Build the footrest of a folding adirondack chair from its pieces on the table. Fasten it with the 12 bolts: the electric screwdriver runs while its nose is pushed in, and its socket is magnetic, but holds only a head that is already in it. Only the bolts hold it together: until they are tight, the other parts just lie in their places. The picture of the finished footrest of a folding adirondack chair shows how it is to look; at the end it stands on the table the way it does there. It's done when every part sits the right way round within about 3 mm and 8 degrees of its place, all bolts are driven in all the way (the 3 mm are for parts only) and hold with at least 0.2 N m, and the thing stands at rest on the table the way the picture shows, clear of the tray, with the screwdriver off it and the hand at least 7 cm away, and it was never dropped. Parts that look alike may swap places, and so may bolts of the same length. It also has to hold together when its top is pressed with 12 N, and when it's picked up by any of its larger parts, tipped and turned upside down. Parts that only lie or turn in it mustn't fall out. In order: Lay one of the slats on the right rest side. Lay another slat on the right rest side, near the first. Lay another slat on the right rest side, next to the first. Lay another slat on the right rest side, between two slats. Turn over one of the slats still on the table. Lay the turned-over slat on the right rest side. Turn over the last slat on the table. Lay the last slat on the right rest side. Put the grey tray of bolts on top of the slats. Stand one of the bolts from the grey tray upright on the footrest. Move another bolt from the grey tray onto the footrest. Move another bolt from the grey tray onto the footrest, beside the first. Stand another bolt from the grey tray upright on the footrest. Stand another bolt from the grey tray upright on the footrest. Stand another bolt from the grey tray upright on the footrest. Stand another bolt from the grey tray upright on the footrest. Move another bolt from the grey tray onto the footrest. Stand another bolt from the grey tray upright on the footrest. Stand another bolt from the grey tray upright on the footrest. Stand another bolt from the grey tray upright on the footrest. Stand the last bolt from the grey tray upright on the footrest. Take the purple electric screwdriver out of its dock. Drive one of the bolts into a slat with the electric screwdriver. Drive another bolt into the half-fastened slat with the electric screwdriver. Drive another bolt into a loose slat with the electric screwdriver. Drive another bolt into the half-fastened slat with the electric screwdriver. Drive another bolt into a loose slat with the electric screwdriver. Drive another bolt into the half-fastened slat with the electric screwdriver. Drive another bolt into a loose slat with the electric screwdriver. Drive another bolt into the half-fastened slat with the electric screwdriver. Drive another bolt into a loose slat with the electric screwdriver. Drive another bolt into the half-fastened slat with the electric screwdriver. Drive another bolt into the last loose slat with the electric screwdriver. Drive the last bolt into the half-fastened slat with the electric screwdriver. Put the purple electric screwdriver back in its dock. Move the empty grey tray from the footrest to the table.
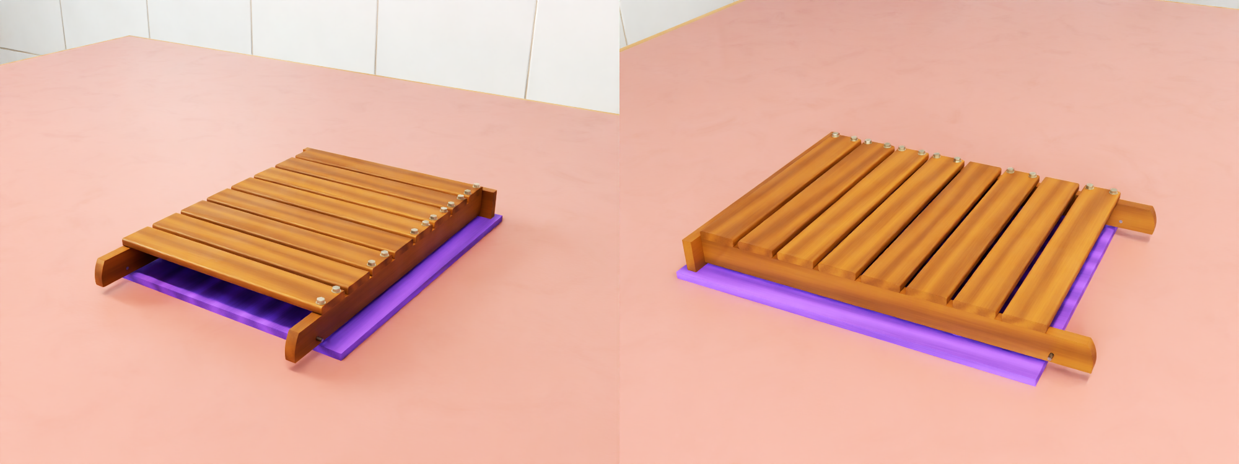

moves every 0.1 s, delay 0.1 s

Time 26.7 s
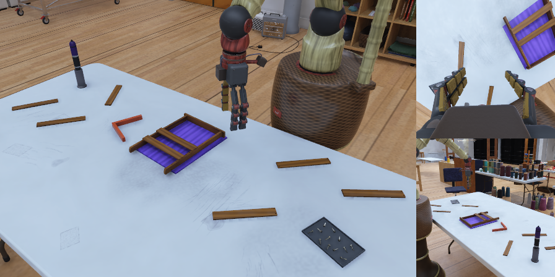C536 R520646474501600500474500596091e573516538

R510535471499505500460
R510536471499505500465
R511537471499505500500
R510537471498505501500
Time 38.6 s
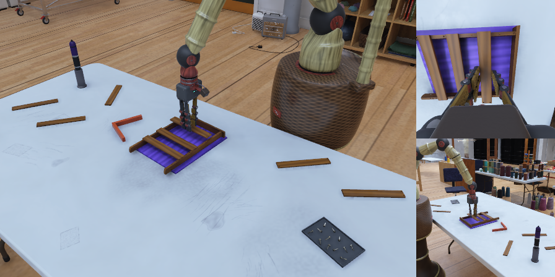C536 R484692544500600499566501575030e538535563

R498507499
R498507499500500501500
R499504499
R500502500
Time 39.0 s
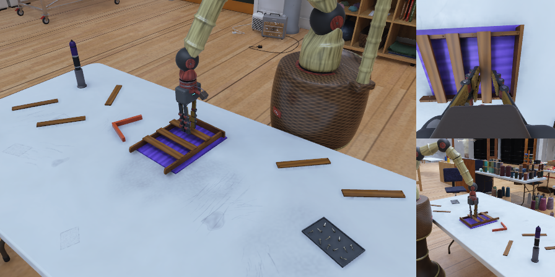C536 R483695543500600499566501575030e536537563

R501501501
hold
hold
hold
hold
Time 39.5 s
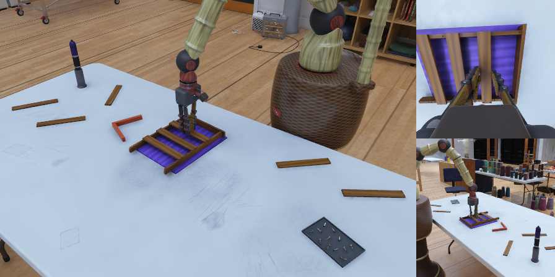C536 R483696543499600499566502575030e536538562

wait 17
R501499501500500500514
R501499501500500500505
hold
hold
hold
R500498501
hold
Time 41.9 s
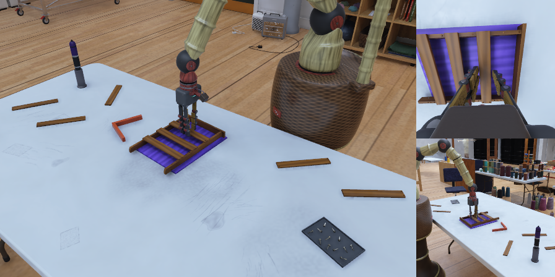C536 R483696543499600499566502575035e536538562

R500495501
R500492501
R500487501
R500484501
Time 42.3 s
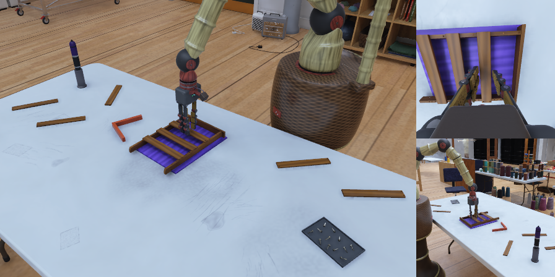C536 R483695543499600499566502575035e537536563

R500484501
R501486501
R500491501
hold
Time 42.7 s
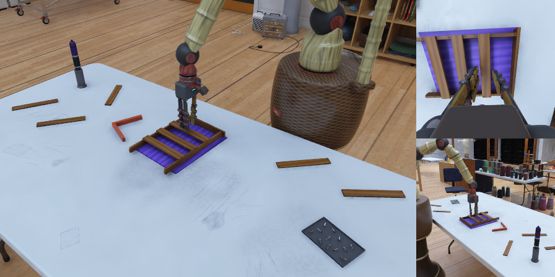C536 R483689543499600499566502575035e539533563

R501499501
hold
hold
hold
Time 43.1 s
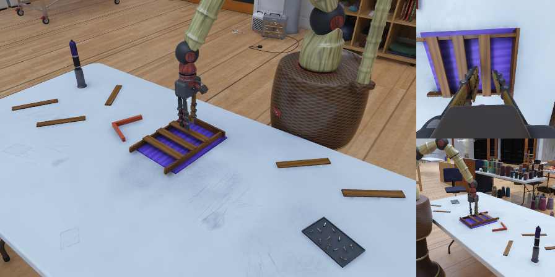C536 R483688543499600499566502575035e540533563

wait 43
R503497499500499500509
R509493497
R518492492500498500500
R531494486499496500500
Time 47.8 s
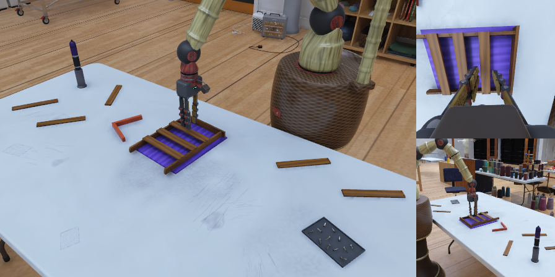C536 R485687542499600499565502576035e541532563

R540497481499495500500
R546497478500495500500
R548498477500494499500
R548498477500494499500
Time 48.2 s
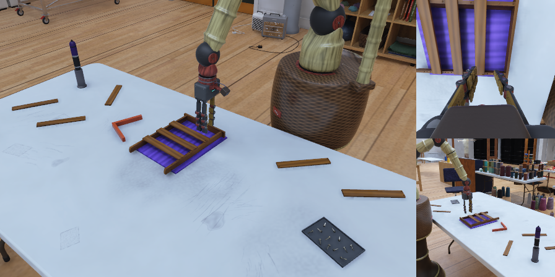C536 R505686532499600499558502581044e552526557

R547498477500494499500
R548498478499494499500
R548499478499494499500
R548499479499494499500
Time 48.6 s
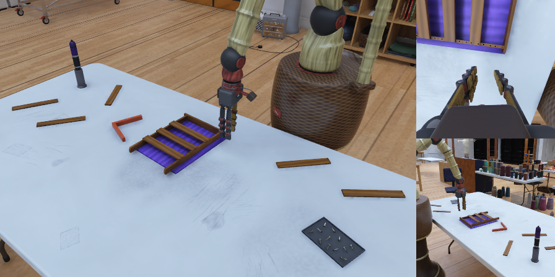C536 R526686521499600499551502586044e563523550

R548499478499494499500
R548499477499494499500
R547499476499494499500
R547499477500494499500e521498480
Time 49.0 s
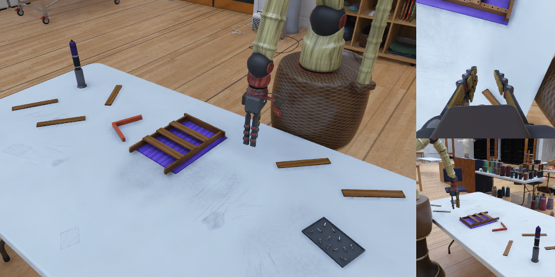C536 R544686512499600498544502590044e571521545

R547498477500494499500
R547497476499494499500
R548498476499494499500
R549498476499494499500
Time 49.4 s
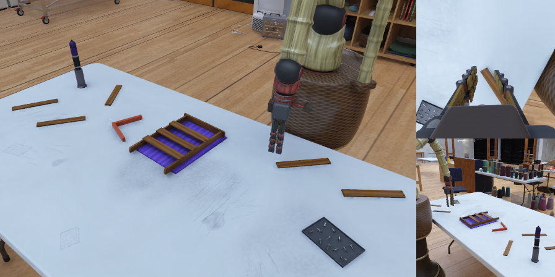C536 R567686500499600499534501594044e586520536

R549498476499494499500
R547497476499494499500
R546496475499494498500
R548497476499494498500
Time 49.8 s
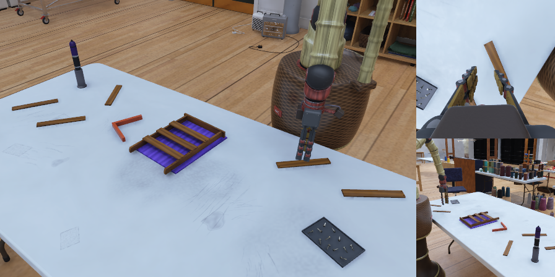C536 R585686491499600499527502596044e595520531

R549498476500494499500
R548499477500494499500
R547499476499494499500
R547498477499494498500
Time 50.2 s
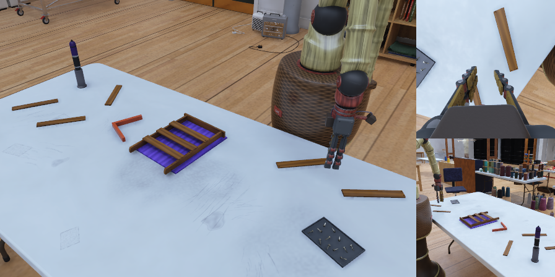C536 R606686480499600499518501598044e608521526

R548498476499494498500
R549500475499494499500
R546502477500495499500
R541503478500495499500
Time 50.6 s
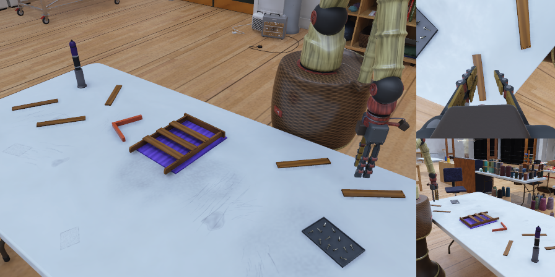C536 R629686469500600499508502600044e622526520

R531505484500496499500
R517509491499498499500
R507508497
R502504500
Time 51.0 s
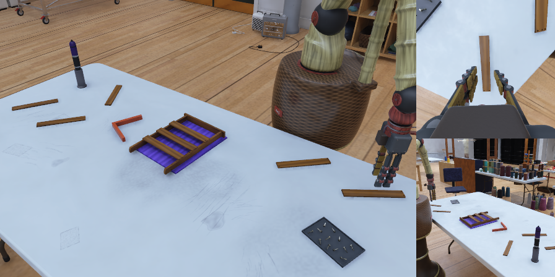C536 R638690464500600498504502600044e627530516

hold
hold
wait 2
R500498501
hold
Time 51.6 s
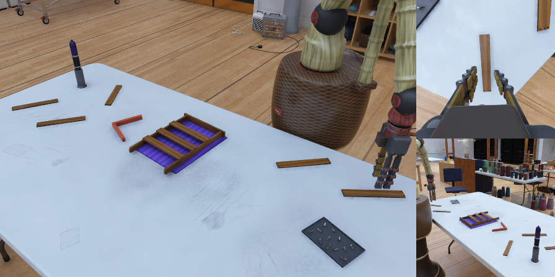C536 R638690464501600498505502600044e627530516

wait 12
R500503501
R499513502
R499521503500499500500
R499522503
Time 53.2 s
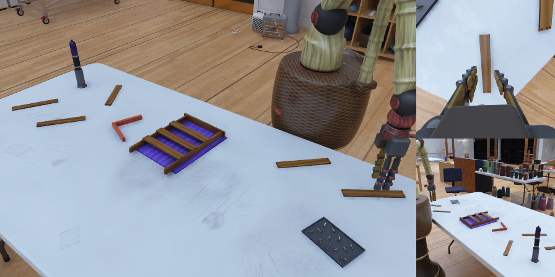C536 R637695464501600498504502600044e628534513

R500519502
R500513502
R500509502
R500505502
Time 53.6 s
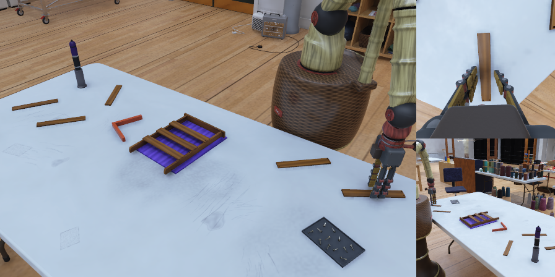C536 R637702464501600498504502600044e628538510

R500503502
hold
hold
R501498501500500500483
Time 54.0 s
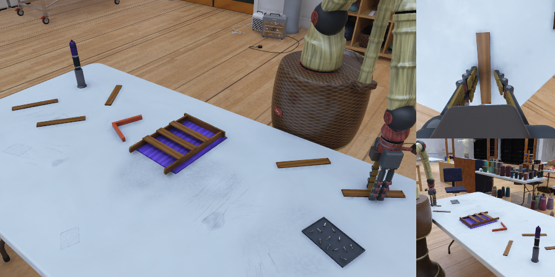C536 R637704464501600498504502600044e628540509

hold
hold
hold
hold
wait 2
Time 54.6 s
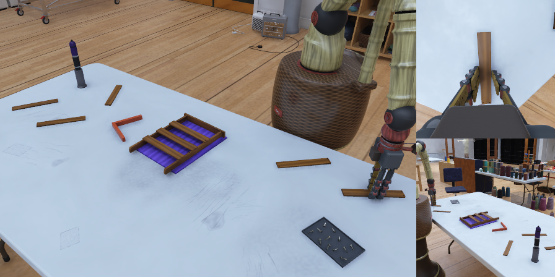C536 R637704464501600498504502600031e628540509

hold
hold
R500499501500500500495
hold
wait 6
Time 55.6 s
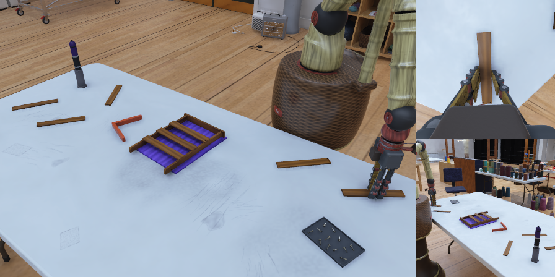C536 R637704464501600498504502600030e628540509

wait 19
R501493501
R500484501
R497474503500501500500
R493466506
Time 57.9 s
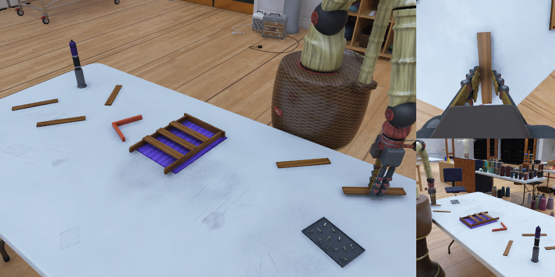C536 R637700464501600498504502600030e628538510

R482466512500502500500
R470471519500504500500
R461479524501506500500
R456487526501506501500
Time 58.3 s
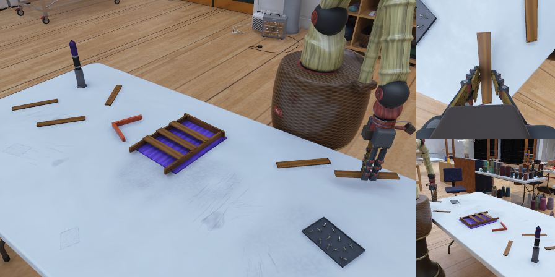C536 R625686472502600498510502599030e619524522

R454494528501506501500
R453498528500506501500
R453499528500506501500
R453499529501506501500
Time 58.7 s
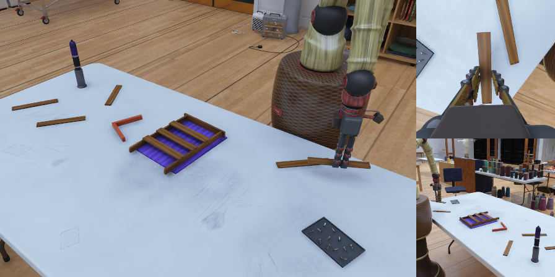C536 R605685483502600498519502598030e607521528

R453499529501507501500
R452498528500507501500
R453498528500506502500
R454500530501506502500
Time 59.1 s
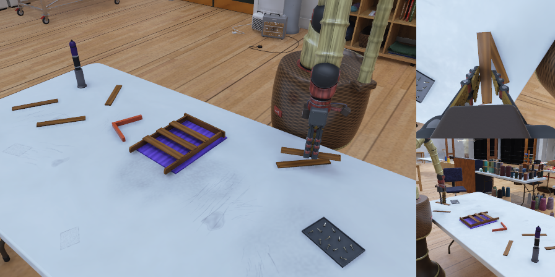C536 R584685495502600497528502596030e595519534

R455500531501506501500
R455500531501506501500
R454500531501506502500
R454500531501506502500
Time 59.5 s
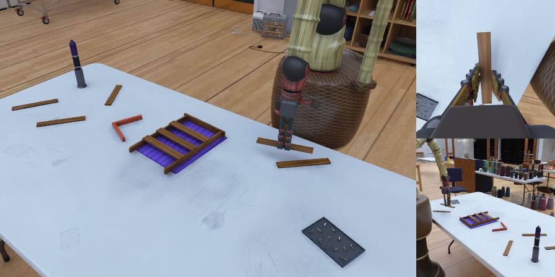C536 R567685506501600498536502593030e586518539

R454499531500507501500
R454498530500507501500
R454499530501506501500
R454499531502506501500
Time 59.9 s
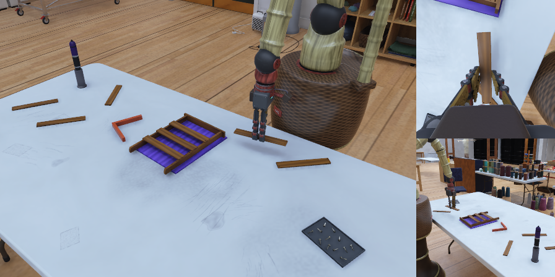C536 R547685519501600497545502589030e574519547

R454499533501506501500
R453498533501506502500
R455499534501506502500
R455499533501506501500
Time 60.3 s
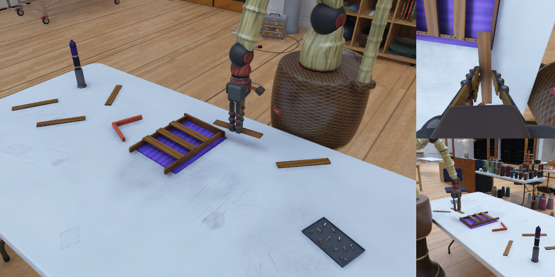C536 R525685535500600498554502584030e561520558

R455500533501506501500
R455500533501507501500
R457502532501506501500
R459504530501506501500
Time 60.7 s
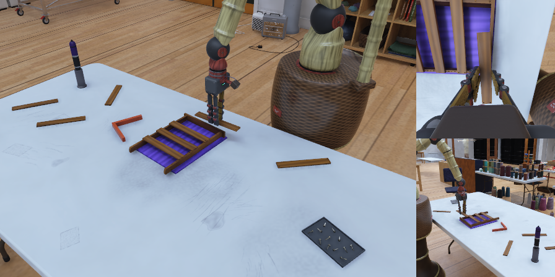C536 R506686548500600498562501579030e551524566

R465508525501505501500
R474510518501503501500
R485510510
R495509504500501501500
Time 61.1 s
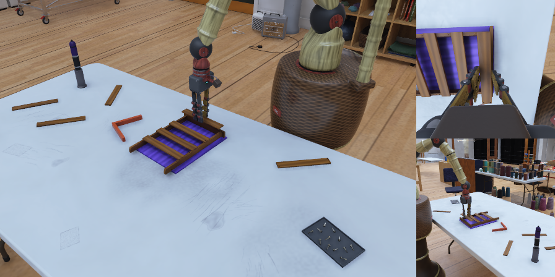C536 R494690556500600499566501575030e543529570

R500507501
R501502500
hold
hold
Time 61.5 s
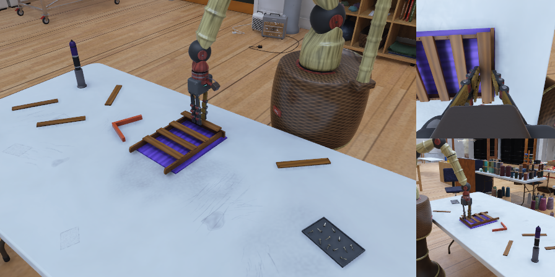C536 R494692556500600499566501575030e542531570

hold
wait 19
R501501501
R501504501
R501505502
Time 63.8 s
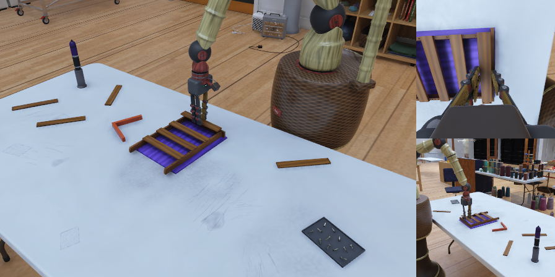C536 R494693556500600499566501575030e541532570

R500505502
R500504501500500501500
R501502501
R502500501
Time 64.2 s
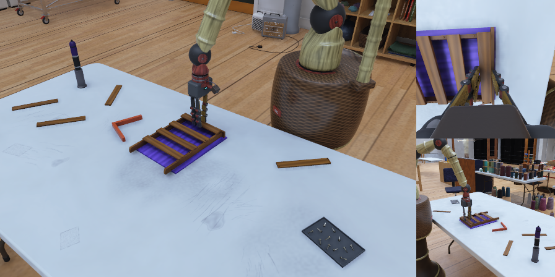C536 R494696557499600499566502575030e540533570

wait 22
R500499501500500500514
R500499501500500500505
hold
R501498500
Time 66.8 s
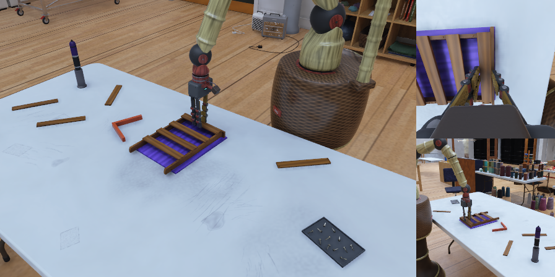C536 R494696557499600499566502575030e540533570

hold
hold
R501498501
R500495501
R500491501
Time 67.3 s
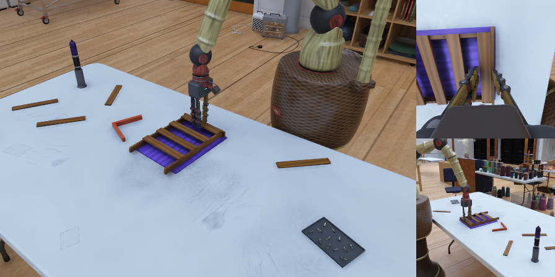C536 R494696557499600499566502575035e540533570

R501486501
R502484501
R501485501
R501488501
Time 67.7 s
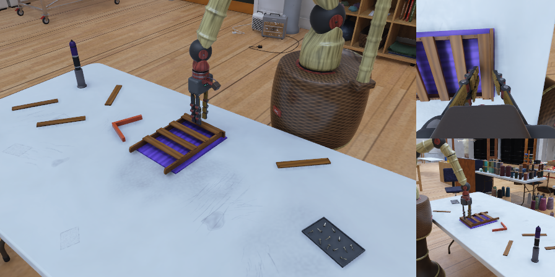C536 R494691557499600499566502575035e543530570

R501493501
hold
hold
hold
hold
